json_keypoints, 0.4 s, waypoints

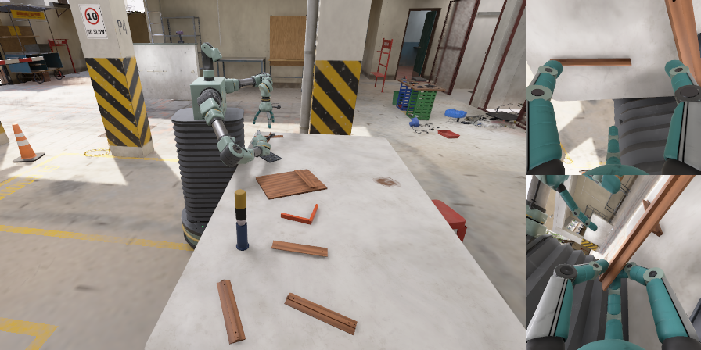R 311 -42 86, -13 99 -8, 3 -8 -100, 4, tips 0 -16 145, 4 6 141, -5 5 142. L 367 109 137, 0 -1 -100, 29 -96 1, 142, tips 0 82 146, 70 -41 147, -70 -41 147. Base. Camera 299 -1728 702, 2 88 -47, 100 -3 0
{"right": {"points": [326.2, -160.5, 96.0, 310.7, -40.9, 98.0, 311.3, -42.8, 74.4], "thumb": [0.0, -15.7, 144.9], "index": [4.1, 5.5, 140.9], "middle": [-5.0, 4.9, 141.6]}, "left": {"points": [367.5, 110.2, 257.4, 391.3, 32.0, 137.9, 343.6, 186.9, 136.9], "thumb": [0.0, 82.1, 146.3], "index": [70.2, -40.7, 146.6], "middle": [-70.2, -40.6, 146.5]}, "base": [0.0, 0.0, 0.000]}

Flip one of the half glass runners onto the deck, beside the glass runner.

{"right": {"points": [329.9, -158.2, 120.1, 315.4, -38.6, 118.9, 312.2, -40.9, 99.3], "thumb": [0.0, -1.3, 136.8], "index": [-6.3, -3.4, 132.9], "middle": [7.1, -4.3, 132.3]}, "left": {"points": [367.5, 110.1, 257.6, 387.8, 43.2, 138.0, 347.1, 175.4, 137.2], "thumb": [0.0, 66.7, 146.8], "index": [56.9, -32.9, 147.0], "middle": [-56.7, -32.3, 146.9]}, "base": [0.0, 0.2, 0.000]}
